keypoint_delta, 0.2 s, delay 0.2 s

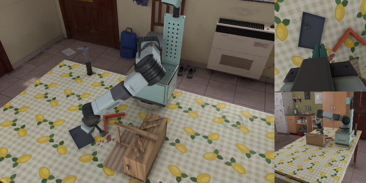R -261 901 756, -20 92 33, 55 -17 82, 6. Camera 1735, -1 64 76, 100 2 0

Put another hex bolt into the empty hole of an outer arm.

R519469468555509490542508483
